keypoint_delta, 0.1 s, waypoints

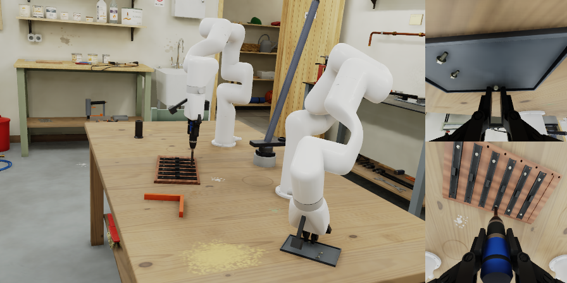R -50 386 1560, -1 100 1, -41 -1 91, 31. L 313 528 1009, 26 86 43, -85 0 52, 13. Camera 560, 2 27 96, 100 -7 0

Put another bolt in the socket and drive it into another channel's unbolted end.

R499500499488499529514500472 L499500498496500501504500497
